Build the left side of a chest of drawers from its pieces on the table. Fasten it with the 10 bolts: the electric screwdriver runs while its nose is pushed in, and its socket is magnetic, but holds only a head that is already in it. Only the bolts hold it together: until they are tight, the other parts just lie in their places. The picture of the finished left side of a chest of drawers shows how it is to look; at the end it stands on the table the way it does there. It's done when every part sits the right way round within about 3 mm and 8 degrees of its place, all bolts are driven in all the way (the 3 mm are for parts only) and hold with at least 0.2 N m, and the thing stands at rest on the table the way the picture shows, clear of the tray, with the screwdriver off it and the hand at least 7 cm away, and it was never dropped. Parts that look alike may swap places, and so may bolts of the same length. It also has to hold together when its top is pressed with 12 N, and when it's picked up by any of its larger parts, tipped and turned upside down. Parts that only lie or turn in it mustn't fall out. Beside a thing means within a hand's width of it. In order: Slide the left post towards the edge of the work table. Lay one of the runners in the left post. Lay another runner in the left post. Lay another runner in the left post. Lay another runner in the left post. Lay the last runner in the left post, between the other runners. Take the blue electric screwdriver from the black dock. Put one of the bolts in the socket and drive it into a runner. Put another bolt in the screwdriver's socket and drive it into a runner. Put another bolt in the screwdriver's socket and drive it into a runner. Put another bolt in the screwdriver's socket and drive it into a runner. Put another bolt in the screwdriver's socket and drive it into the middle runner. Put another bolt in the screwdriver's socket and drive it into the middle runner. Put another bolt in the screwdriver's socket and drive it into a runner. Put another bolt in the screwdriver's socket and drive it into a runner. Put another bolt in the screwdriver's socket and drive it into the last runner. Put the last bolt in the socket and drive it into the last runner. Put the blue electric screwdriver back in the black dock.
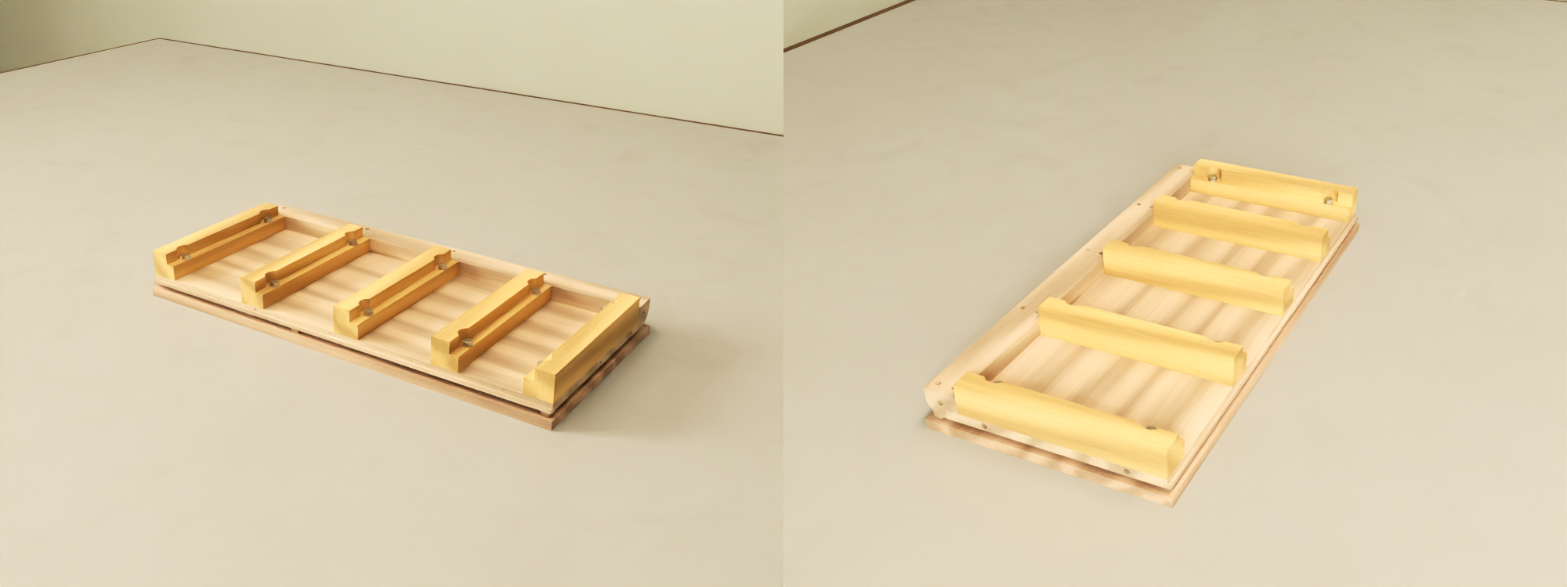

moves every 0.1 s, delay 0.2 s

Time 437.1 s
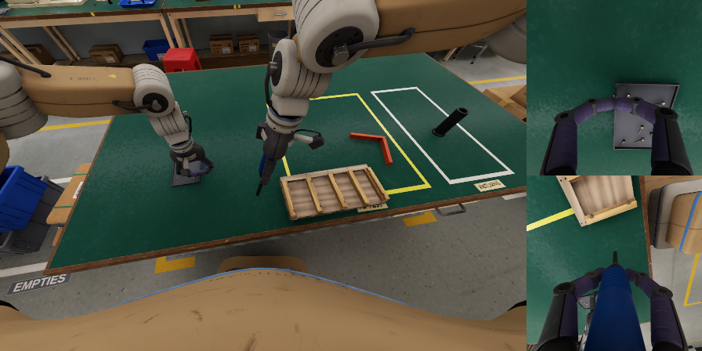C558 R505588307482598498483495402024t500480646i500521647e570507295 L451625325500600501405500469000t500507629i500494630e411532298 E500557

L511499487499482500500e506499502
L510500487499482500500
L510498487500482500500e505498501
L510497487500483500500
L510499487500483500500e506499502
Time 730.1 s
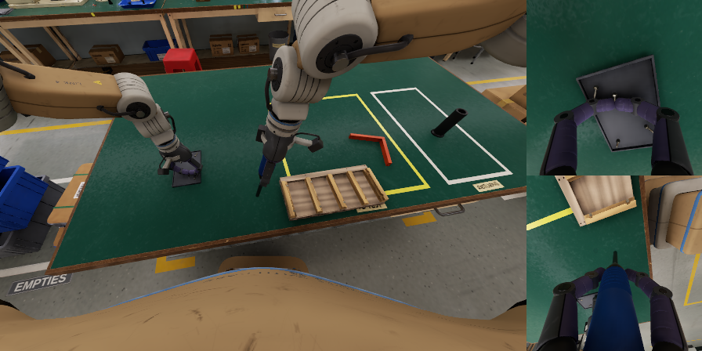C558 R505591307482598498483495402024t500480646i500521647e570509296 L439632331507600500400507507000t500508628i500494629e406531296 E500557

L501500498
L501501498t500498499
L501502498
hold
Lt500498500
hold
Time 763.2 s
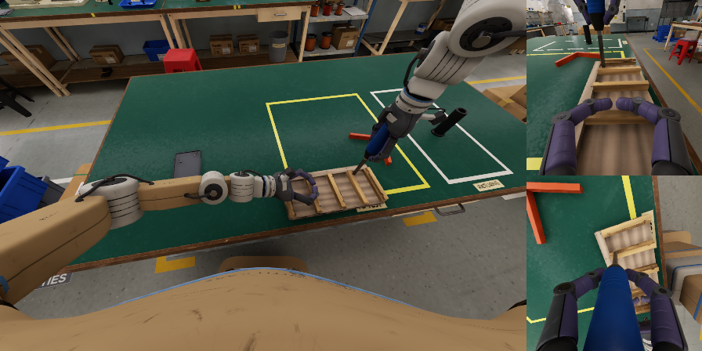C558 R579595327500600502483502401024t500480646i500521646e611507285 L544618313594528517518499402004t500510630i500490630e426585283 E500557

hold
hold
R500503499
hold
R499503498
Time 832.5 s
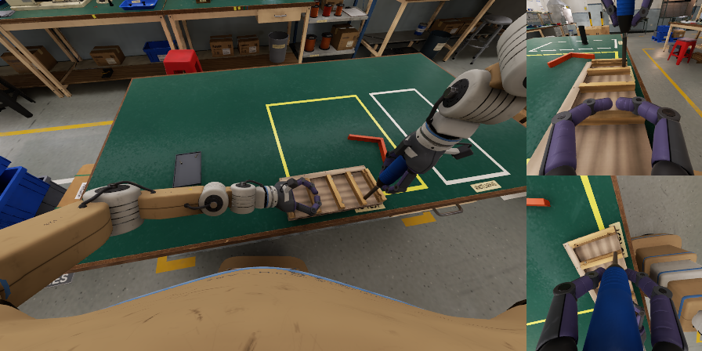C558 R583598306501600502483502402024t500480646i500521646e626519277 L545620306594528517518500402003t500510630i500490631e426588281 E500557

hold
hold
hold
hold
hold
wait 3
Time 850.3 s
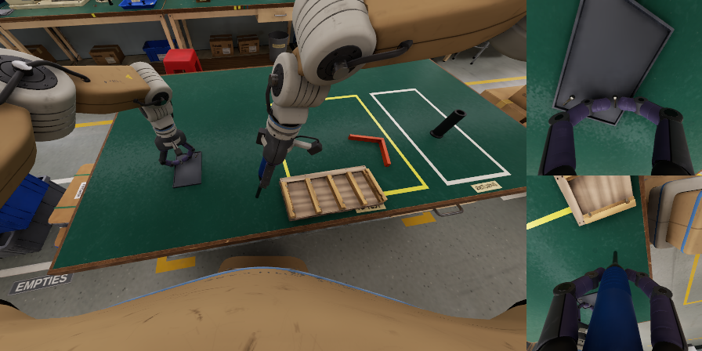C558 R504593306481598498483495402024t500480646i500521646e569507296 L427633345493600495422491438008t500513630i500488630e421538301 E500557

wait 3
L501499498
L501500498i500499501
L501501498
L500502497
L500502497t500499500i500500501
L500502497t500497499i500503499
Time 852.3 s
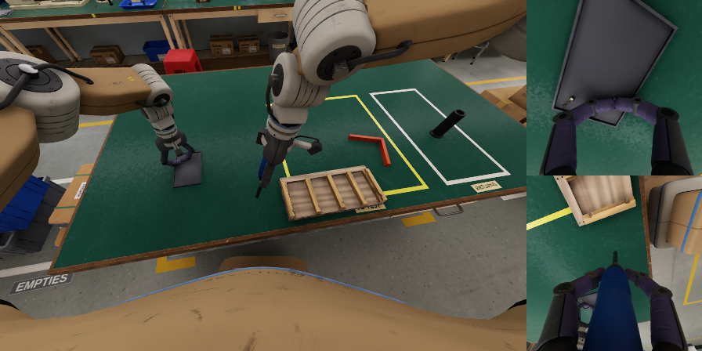C558 R504593307481598498483495402024t500480646i500521646e569507296 L427634345493600495422491438000t500508628i500493628e422539301 E500557

L500502497
hold
hold
L500501497
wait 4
Le507526499
hold
R501498499500500499500
Li500503500
hold
L501500496500500500500
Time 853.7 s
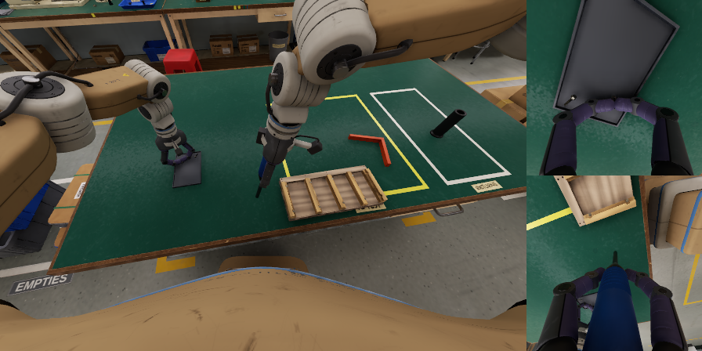C558 R504592306482598498483495402024t500480646i500521646e569507296 L427634346493600495422492438000t500508628i500493628e422544300 E500557

L503499495
L506499495501500498500e493496499
L509498495503500496500t500498499i500503499
L509498496504500495500i500502499
L509498497505500494500t500498500i500503499
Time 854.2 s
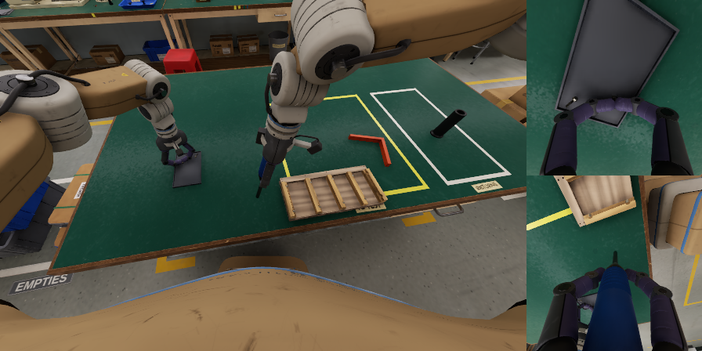C558 R505592306482598498483495402024t500480646i500521646e569507295 L429633345495600496422494438000t500508629i500494628e417542300 E500557

L508498497505500494500
L506498497504500495500i500504498
L504498498i500502499
L502498498t500500499i500500499
Lt500502500i500498500
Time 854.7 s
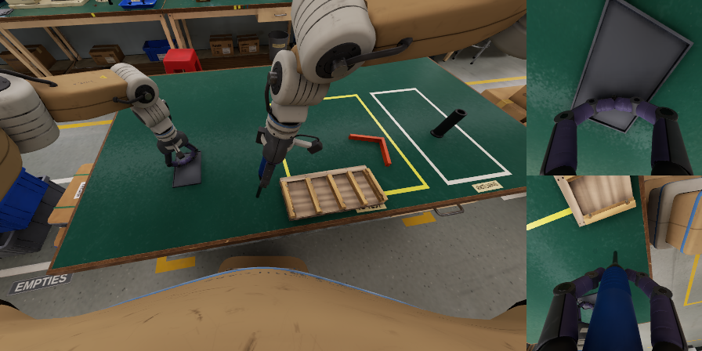C558 R505592306482598498483495402024t500480646i500521646e569507295 L433633344504600504422506438000t500507629i500494629e408541297 E500557

Lt500504500i500496500
Lt500504500i500496500
Lt500503501i500496501
Lt500502501i500497501
hold
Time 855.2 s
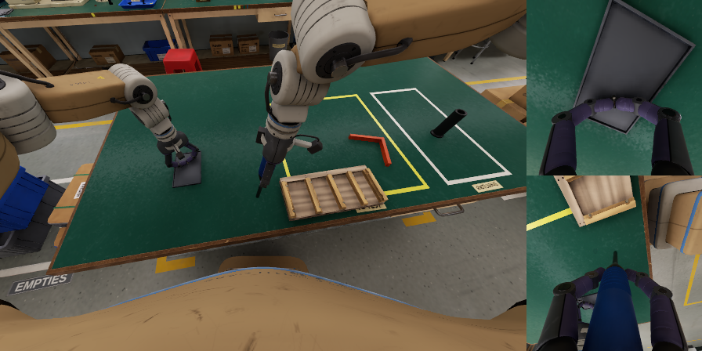C558 R505592306482598498483495402024t500480646i500521646e569507295 L433633344505600504422506438004t500511629i500490629e408541297 E500557

Lt500502501
L500499499
L499499500
hold
Lt500502501
hold
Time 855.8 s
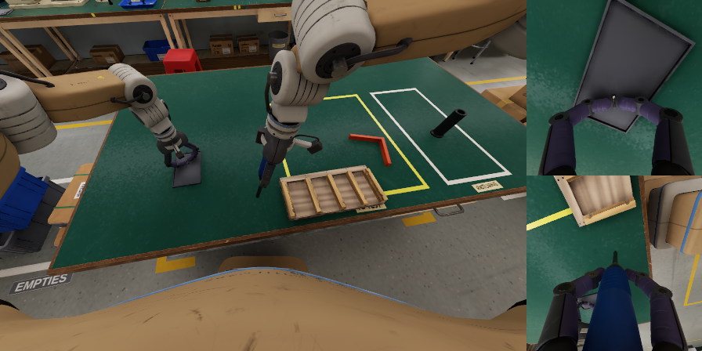C558 R505592306482598498483495402024t500480646i500521646e569507295 L433633345504600504422506438009t500513629i500488630e408541297 E500557

hold
L501499498
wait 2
Lt500501502
L501500498
L501501498
L501502498t500501502i500500501
Lt500500501i500501500
Lt500498499i500504498
Lt500497499i500505497
L502500499
Li500503499
L501500499t500499501i500502500
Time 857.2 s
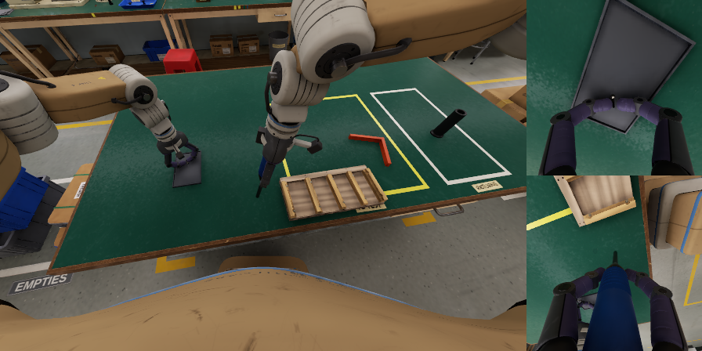C558 R505592307482598498483495402024t500480646i500521646e569507296 L433633345504600504422506438002t500510627i500491628e409542297 E500557

hold
Lt500499501i500502500
hold
L501501499
hold
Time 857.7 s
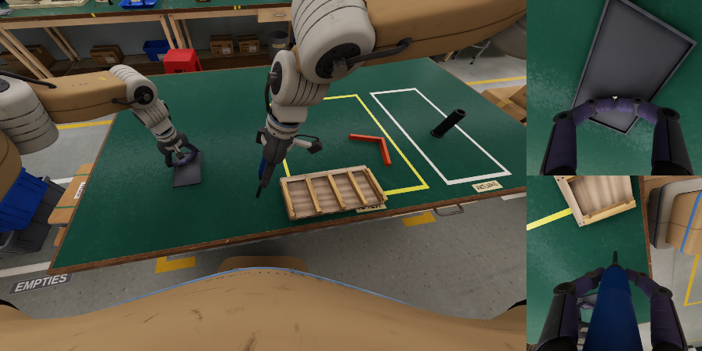C558 R505592307482598498483495402024t500480646i500521646e569507296 L433633345504600504422506438000t500508627i500493628e409542297 E500557

hold
Lt500499501
Li500502499
hold
Li500503499
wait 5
Le502525497
hold
L499501496t500498500
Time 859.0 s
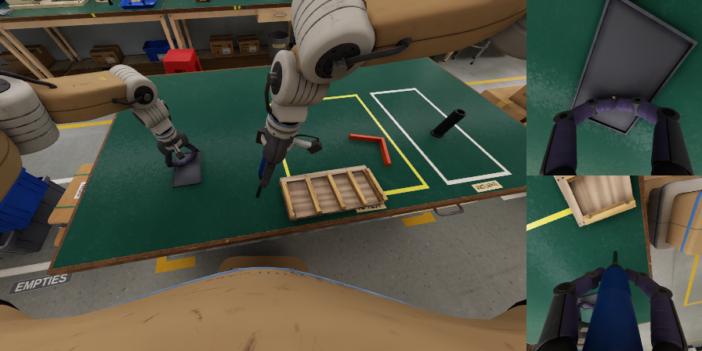C558 R504592307482598498483495402024t500480646i500521646e569507296 L433633345504600505422506438000t500508628i500493628e409546297 E500557

L500499497500500500500t500499501
L500497497
L500495498i500504498e502494501
L500493499
L501491498498500503500t500498499i500504498
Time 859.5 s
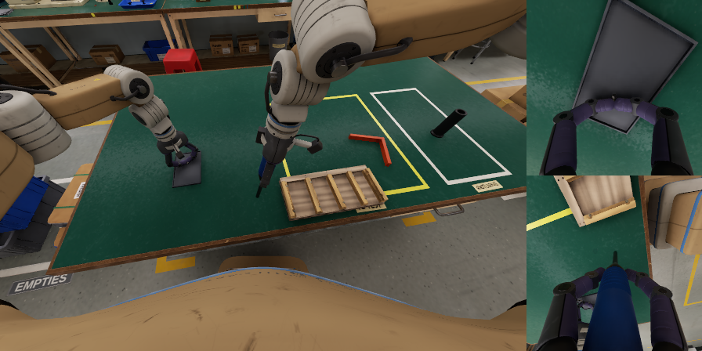C558 R505592306482598498483495402024t500480646i500521646e569507295 L433633345505600504422507438000t500508628i500493629e408547296 E500557

L502490498496500506500
L502491499
L501495499499500502500t500497499
Li500504499
hold
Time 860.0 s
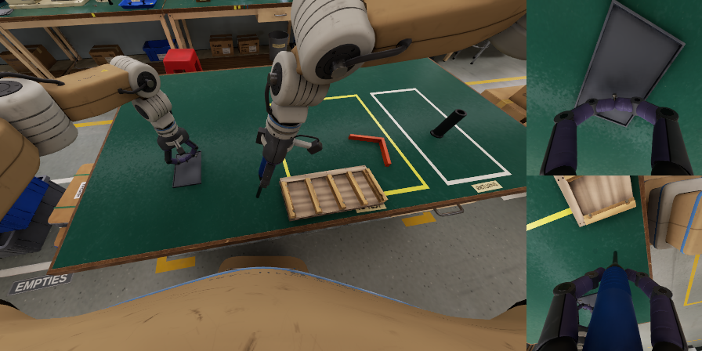C558 R505592306482598498483495402024t500480646i500521646e569507295 L433630345500600501422500438000t500508629i500494629e413544298 E500557

Lt500497498
hold
hold
hold
hold
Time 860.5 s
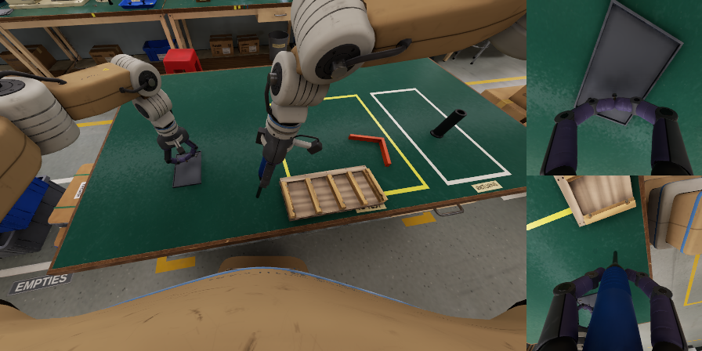C558 R505592306482598498483495402024t500480646i500521646e569507295 L433630345499600500422500438000t500508629i500494630e414544299 E500557

hold
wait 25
R501497499 L503498496500499500500e502497501
L506498492500497500500
R501496500 L511497486500494500500e495497498
R501496500 L517497479500491500500e493494498
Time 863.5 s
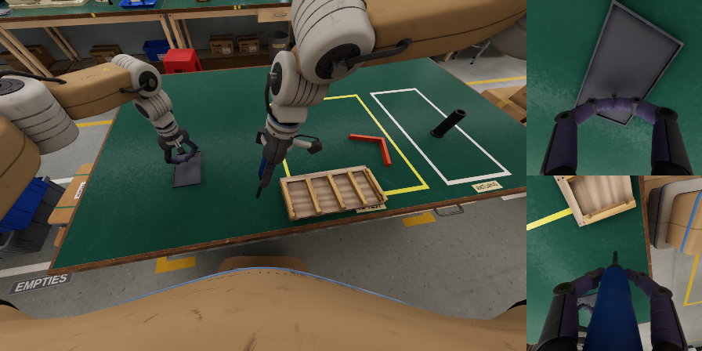C558 R505592306482598498483495402024t500480646i500521646e569507295 L434629344499600500423500437000t500507629i500494630e413543298 E500557

R501497500 L522497473500488500500e493493498
R502497500501500500500 L527498469500486499500e497494499
L529497469500485499500t500497498e502494501
L530498467499484500500e507493503
L529499467499483500500e510493504
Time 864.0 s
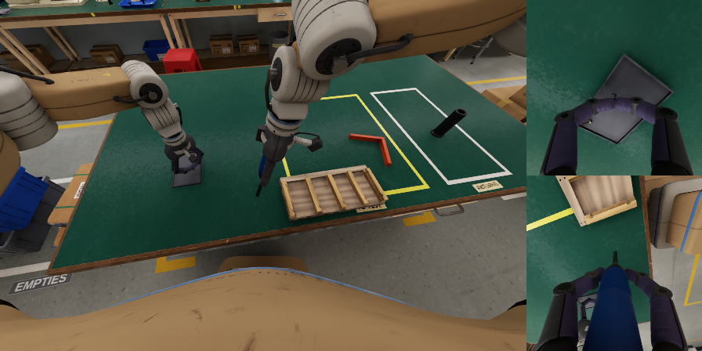C558 R505592307482598499483496402024t500480646i500521646e569507295 L445630332499600501437501422000t500507629i500494630e409540297 E500557

Ri500460477 L528497469499483499500e511493504
L528497469499484499500
L527497469500485499500
L525497474500487497500
L522498478500488494500
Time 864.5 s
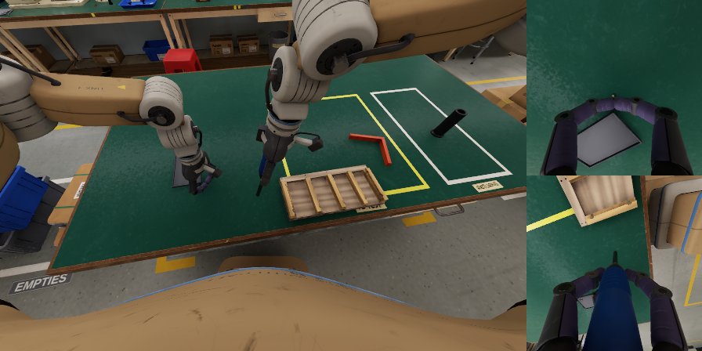C558 R505591307482598498483495402024t500480646i500521646e569506295 L460628315499600500464500407000t500507629i500494630e414537299 E500557

L518499485500491490500
L514499492501493487500
L511499496502495486500
L511500497502495485500
L511500497501496485500
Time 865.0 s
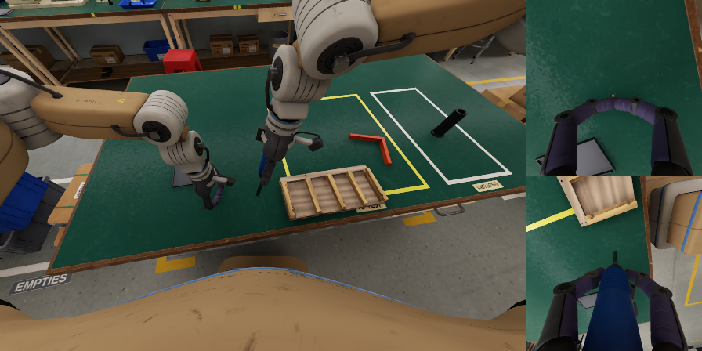C558 R505591307482598499483495402024t500480646i500521646e569506295 L470628307516599503482506402000t500507629i500494630e408542297 E500557

L512500498501496484500
L512500498501496484500
L511500499501496485500
L512500498501496484500
L512500497501496484500
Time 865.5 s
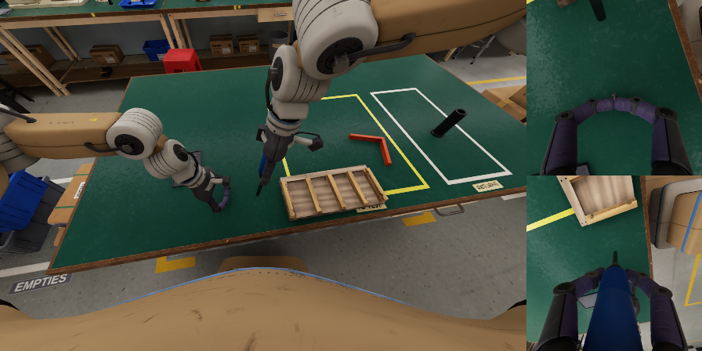C558 R505591307482598499483495402024t500480646i500521646e569506295 L477628307542590507492511401000t500507629i500494630e395551289 E500557

L512500497500496484500
L511500498500496484500
L511500498500497484500
L512500497500497484500
L512501497499497484500
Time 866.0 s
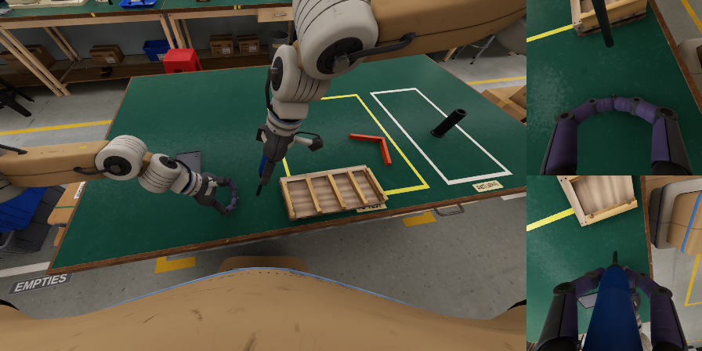C558 R505591307482598499483495402024t500480646i500521646e569506295 L484628306565575511503512401000t500507629i500494630e387561279 E500557

L511501497499497484500
L512501497500497484500
L512501498500497484500
L513501498499498484500e506516490
L513501498499498484500
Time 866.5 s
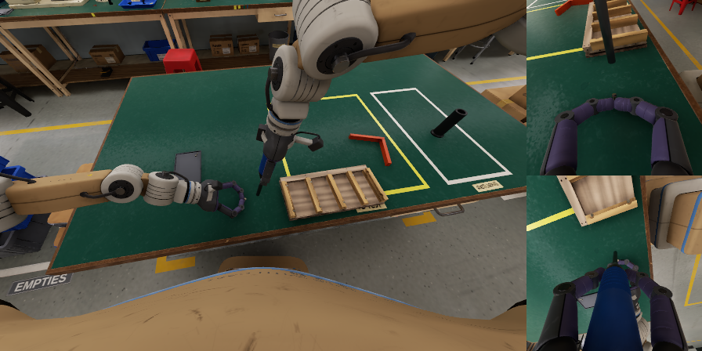C558 R505591307482598499483495402024t500480646i500521646e569506295 L490629306584553514512508401000t500507629i500494630e385571271 E500557

L513502498499498484500
L512501498499498485500
L510500499499498488500
L509501498499499490500
L507501498499499494500
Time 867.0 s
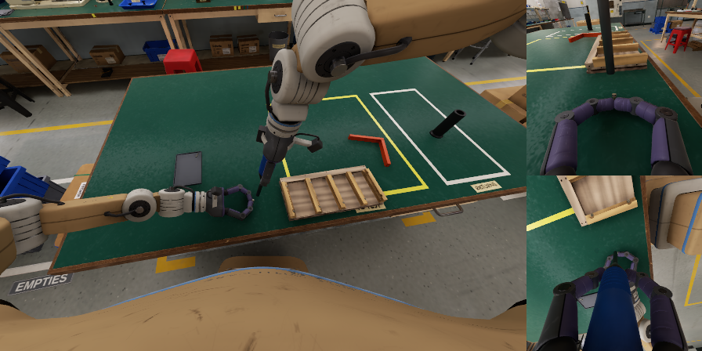C558 R505592307482598499483495402024t500480646i500521646e569507296 L497630305595527516516502401000t500507629i500494630e390581267 E500557

L505501499500500497500
L503501500500500499500
hold
L502499499
Lt500497498
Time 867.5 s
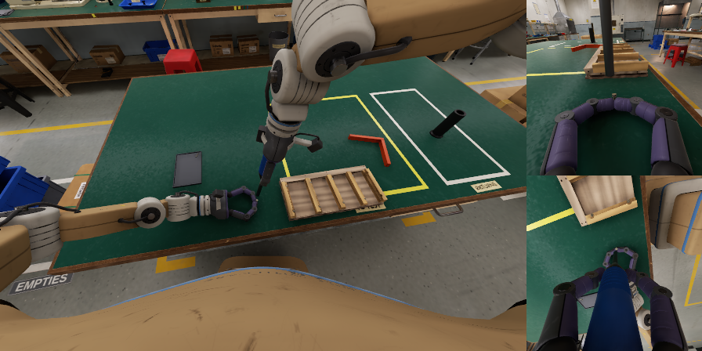C558 R505592307482598499483495402024t500480646i500521646e569507296 L499631305597520517517499401000t500507629i500494630e393584266 E500557

L501499499
hold
hold
hold
hold
hold
Li500503499
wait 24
R502499498
R503502497
R502506497
R500510497
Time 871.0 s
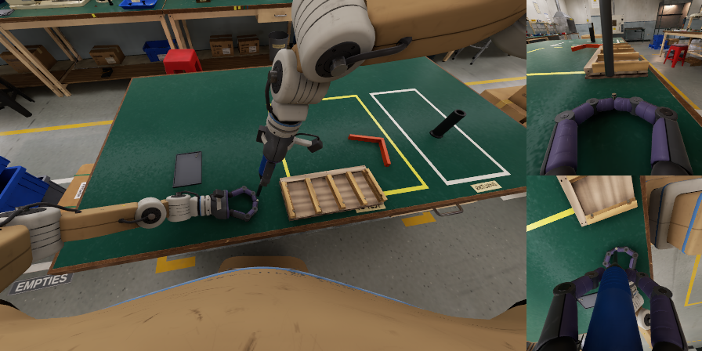C558 R505592307482598499483495402024t500480646i500521646e569507296 L499631306597520517517499402000t500507629i500494630e393584266 E500557

R500510497
R500506498
R500502499
R501500499
R501499499
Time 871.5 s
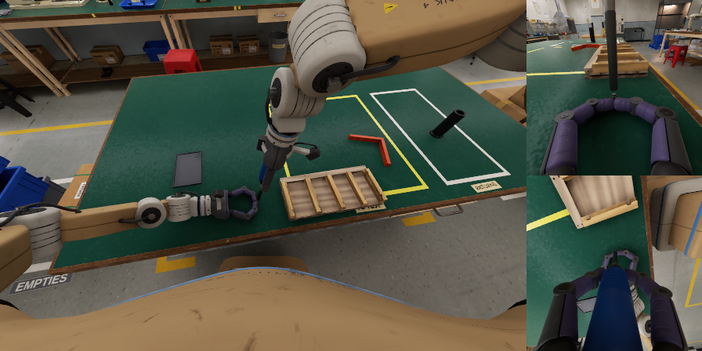C558 R505597306482598499483495402024t500480646i500521646e568510297 L499631305597520517517499402000t500507629i500494630e393584266 E500557

R501499499
hold
R501499499
R501500499
R501500499
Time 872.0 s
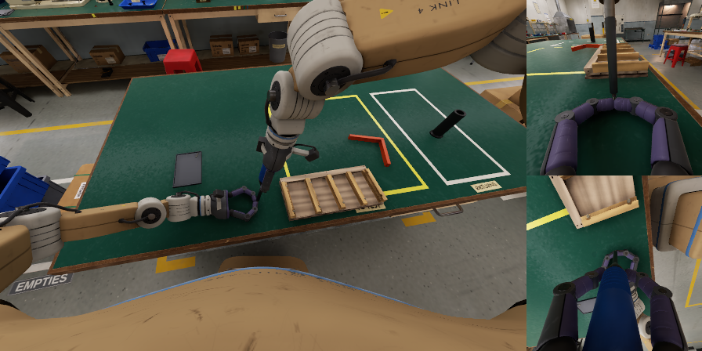C558 R505598307482598499483495402024t500480646i500521646e568511297 L499631306597520517517499402000t500507629i500494630e393584266 E500557

R501500499
R501501499
R500503498
R500504498
R500504499
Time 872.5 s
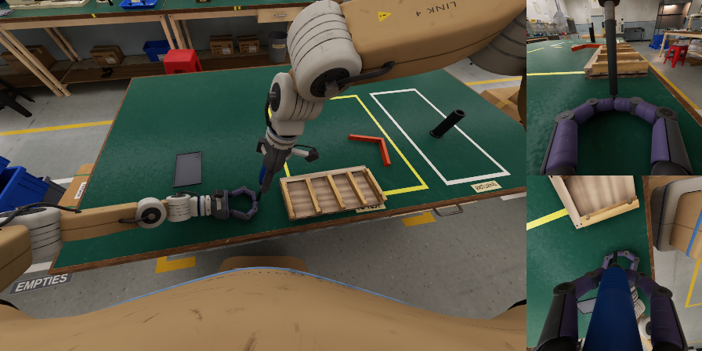C558 R505599307482598499483495402024t500480646i500521646e568511298 L499631306597520517517499402000t500507629i500494630e393584266 E500557

R500504499
R500503499
L501498499
R501502499
Lt500496497i500504498
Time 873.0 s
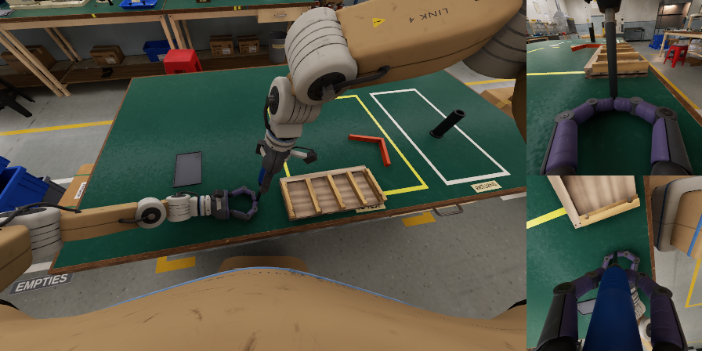C558 R504600307482598499483495402024t500480646i500521646e568512298 L499631306597520517517499402000t500507629i500494630e393584266 E500557

R502500499
R502497498
R502494499500500500500
R503491499
R503488500
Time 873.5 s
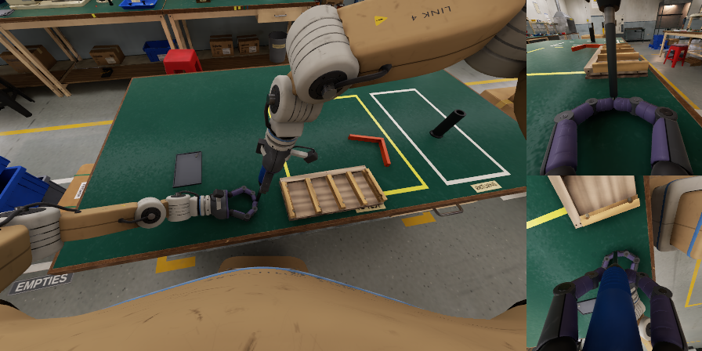C558 R504599307482598498483495402024t500480646i500521646e568512298 L499631306597520517517499401000t500507629i500493630e393584266 E500557

R503486499e501490496
R502485499
R500485499 Lt500499500i500504498
R499488499 L501499499t500499500i500504498
R501499499
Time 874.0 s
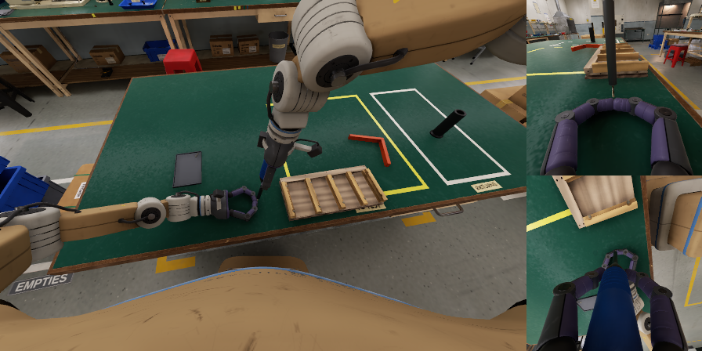C558 R505593307482598498483495402024t500480646i500521646e569507296 L499631305597520517517499401000t500505628i500495629e393584266 E500557

Lt500498500i500504498
hold
hold
Lt500498499i500505497
hold
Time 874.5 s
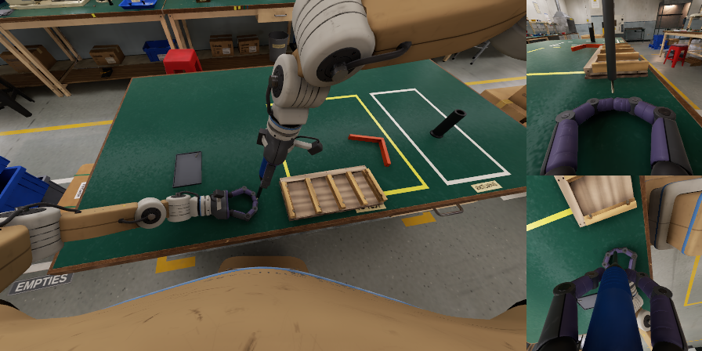C558 R505593307482598498483495402024t500480646i500521646e569507296 L500631305597520517517499402000t500505629i500495630e393584266 E500557

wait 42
R502495499 L500497499
R503492499 L500496499i500503498
R508489500 L500496499i500504497
R515488502500500499500 L500495499
R525489505500500498500 L499493499t500499499i500503498
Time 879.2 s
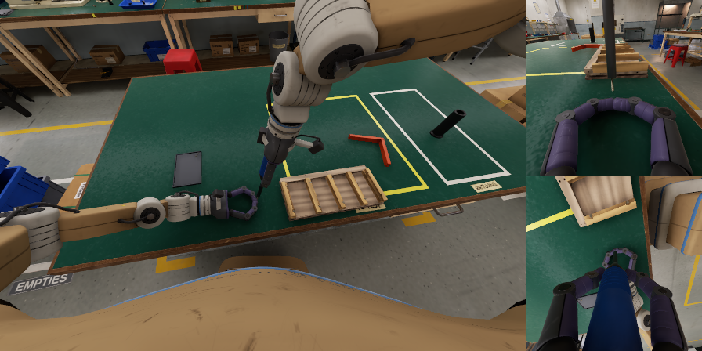C558 R506591307482598498483495402024t500480646i500521646e571506295 L499630305597520517517499402000t500505629i500495630e392584266 E500557

R534490507501500498500 L500492499t500503501i500499500
R541493509501500498500 L504490500t500505501i500496500
R545495511500500497500 L511486500i500495501
R546497511500500497500 L519483501
R547498510500500497500e528496491 L526481502
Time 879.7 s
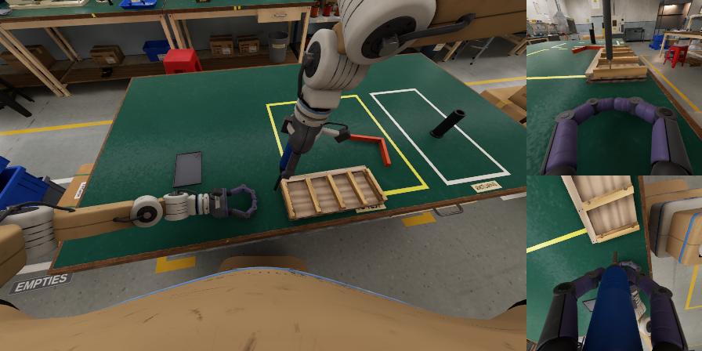C558 R522587311485599499483497401024t500480646i500521646e585503293 L500626306597520517517499402000t500509630i500493630e391583267 E500557

R547497510501500497500 L533482504
R546496510501500496500 L537485506500500501500
R545496510 L539490506
R546497510500500497500 L542494506500499501500e535505517
R546497511501500496500 L543496507
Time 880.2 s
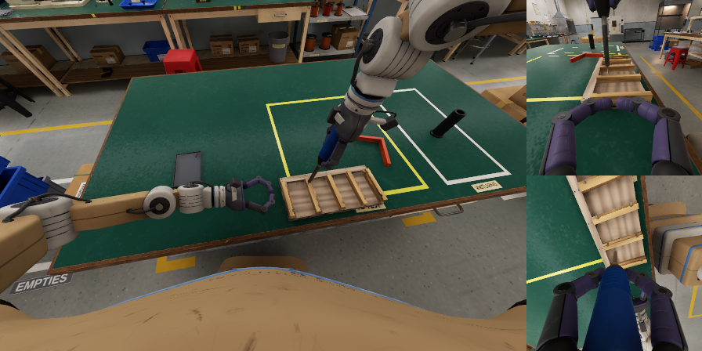C558 R547587317490600500483498401024t500480646i500521646e600502288 L516618308596520517517499401003t500510630i500490631e402585274 E500557

R546497512501500496500 L542498507500499502500
R545497512501500496500 L537500506
R545497512501501496500 L533501505
R541498510501501497500e509500494 L524502504500499501500
R538499509501500497500 L515502502
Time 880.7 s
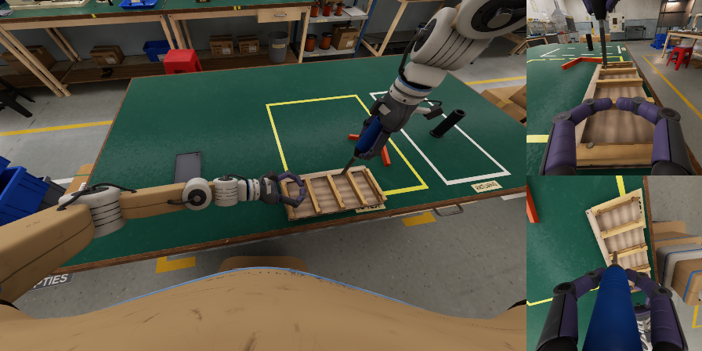C558 R572587324495600501483500401024t500480646i500521646e610503282 L538618312596522517518499402003t500510630i500490631e422588280 E500557

R531500507501500497500 L507502500
R524503505 L502502499
R514505503500500498500
R506505501
R501503500
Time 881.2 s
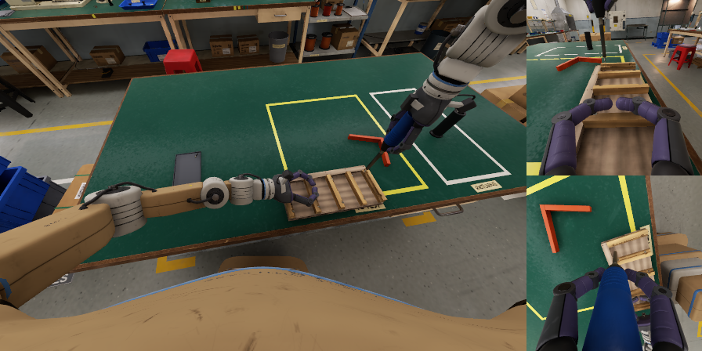C558 R590589329499600501482501402024t500480646i500521646e614504280 L545620313596523518519499402003t500510630i500490631e427588280 E500557

R500502499
hold
R499498499
hold
hold
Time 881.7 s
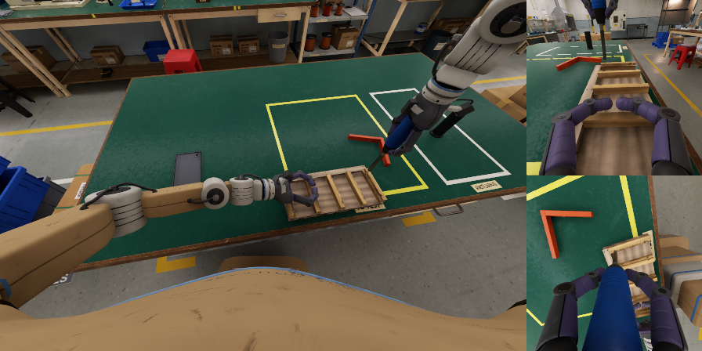C558 R591591330500600501482501402024t500480646i500521646e614505281 L544620313596523518519499402003t500510630i500490631e427588280 E500557

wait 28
R498498498
hold
R498499499
R498500499
hold
R499499498
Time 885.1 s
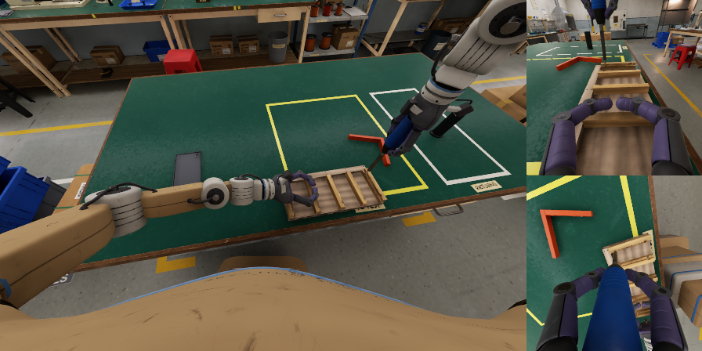C558 R591592330500600501482501402024t500480646i500521646e614506281 L544620313596523518519499402003t500510630i500490631e427588280 E500557

R499500498
R499501499
R499501499
R499501499
R499501499
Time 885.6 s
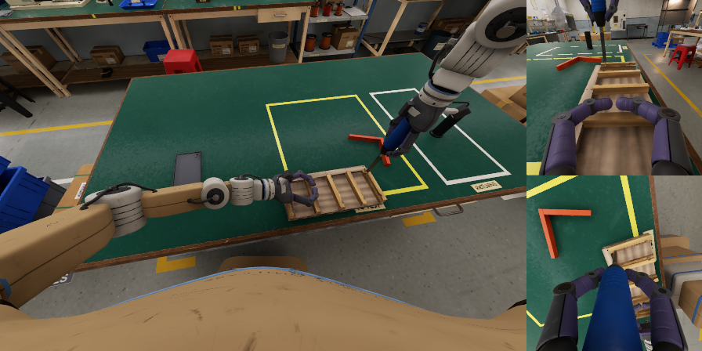C558 R591593330500600501482501402024t500480646i500521646e614506281 L544620313596523518519499402003t500510630i500490631e427588280 E500557

R499500499
hold
hold
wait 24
R499499498
R499502498
